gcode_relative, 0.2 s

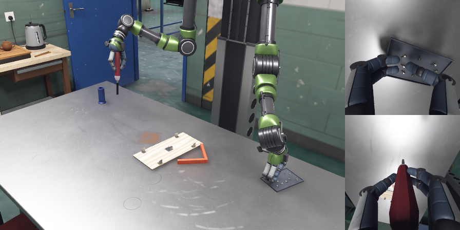R 430 -402 273, 14 9 -99, -97 -16 -16, 19, tips 0 -18 145, 12 18 146, -12 18 146. L 390 504 16, -3 4 -100, -100 9 3, 12, tips 0 15 129, 12 -14 130, -12 -14 131. Base. Camera 1447 881 836, -67 -59 -46, -67 75 2

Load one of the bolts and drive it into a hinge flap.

T1 G91 G1 X4.8 Y42.0 Z-7.0 A2.2 B-3.3 C8.4 S4.4
T2 G91 G1 X0.4 Y0.1 Z-0.5 A0.0 B0.0 C0.0 S11.7
